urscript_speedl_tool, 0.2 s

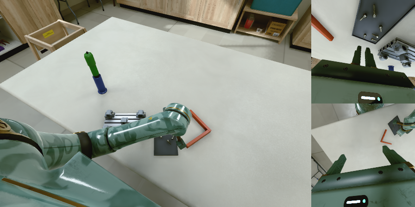R 309 137 95, 0 100 1, -87 0 50, 110. L 44 537 331, -5 85 52, -99 4 -16, 13. Base. Camera 604, 0 79 61, 100 0 0

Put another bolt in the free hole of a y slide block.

speedl(in_tool([0.000, 0.000, 0.000, 0.00, 0.00, 0.00]), a=5) # right
rq_move(0) # right
speedl(in_tool([0.038, -0.005, 0.054, -0.11, 0.06, 0.10]), a=5) # left
rq_move(224) # left
set_base([0.000, 0.000, 0.00])
